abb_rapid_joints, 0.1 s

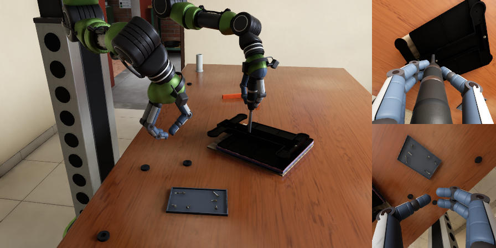R joints 41 -8 104 37 -94 93, 371 -392 172, -2 -5 -100, -65 -76 5, 9, tips 0 -14 130, 12 13 131, -12 13 131. L joints -27 15 72 21 -53 144, 545 -50 148, 0 3 -100, 57 -82 -2, 20, tips 0 19 144, 12 -17 146, -12 -20 146. Torso joints 798. Base. Camera 600 -1011 511, -25 87 -42, 96 27 -2
T_ROB_R: MoveAbsJ [40.7,-8.0,103.6,37.5,-94.1,92.5], vmax, fine, tool0;
T_ROB_R: g_MoveTo 9.4;
T_ROB_R: Set_thumb [0.0,-13.9,129.7];
T_ROB_R: Set_index [11.5,12.5,130.7];
T_ROB_R: Set_middle [-11.5,12.6,130.7];
T_ROB_L: MoveAbsJ [-27.2,15.4,71.7,21.0,-53.1,143.8], vmax, fine, tool0;
T_ROB_L: g_MoveTo 20.0;
T_ROB_L: Set_thumb [0.0,18.5,144.4];
T_ROB_L: Set_index [11.5,-17.4,145.7];
T_ROB_L: Set_middle [-11.5,-19.7,146.1];
Set_torso [797.7];
Set_base [0.0,0.0,0.0];

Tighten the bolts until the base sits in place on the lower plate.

T_ROB_R: MoveAbsJ [40.7,-8.0,103.6,37.5,-94.1,92.6], vmax, fine, tool0;
T_ROB_R: g_MoveTo 9.5;
T_ROB_R: Set_thumb [0.0,-13.3,129.6];
T_ROB_R: Set_index [11.5,12.1,130.6];
T_ROB_R: Set_middle [-11.5,12.1,130.6];
T_ROB_L: MoveAbsJ [-27.0,15.6,70.6,22.0,-52.3,143.2], vmax, fine, tool0;
T_ROB_L: g_MoveTo 5.2;
T_ROB_L: Set_thumb [0.0,-11.6,127.4];
T_ROB_L: Set_index [11.5,7.5,134.8];
T_ROB_L: Set_middle [-11.5,7.2,134.9];
Set_base [0.0,-0.1,0.0];
